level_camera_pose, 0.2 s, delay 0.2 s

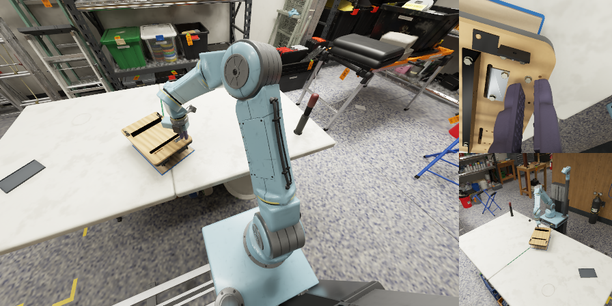R -198 487 480, -1 100 0, 98 1 -20, 10. Base. Camera 609, 0 78 62, 100 0 0
R451622370499600500598501480010 B500500500

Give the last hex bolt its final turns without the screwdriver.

R450623370499600500599501486010
